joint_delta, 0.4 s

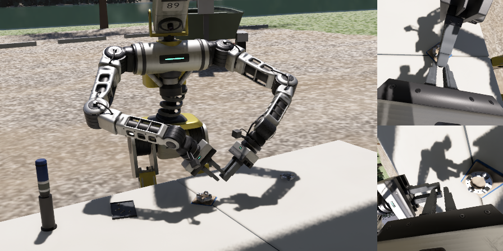R joints 59 24 -80 78 -82 47 37, 473 37 846, 0 70 -71, 0 -71 -70, 18. L joints 63 38 -88 81 -66 46 -68, 473 60 837, 0 -70 -71, -100 0 0, 15. Torso joints 440. Base. Camera 1839 -477 1435, -92 28 -27, 30 95 -3

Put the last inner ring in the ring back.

R500500500500500500500482 L500500500500500500500493 B500500500
